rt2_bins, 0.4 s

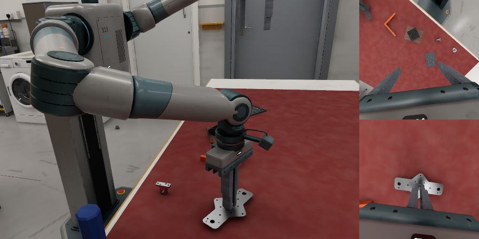R 616 -395 26, 0 1 -100, -49 -87 0, 7. L 642 188 412, 0 0 -100, -71 71 0, 128. Base. Camera 672 -957 488, -28 88 -38, 96 27 -6

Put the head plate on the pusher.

0 126 139 160 128 128 113 255 128 128 128 128 128 128 0 128 128 128
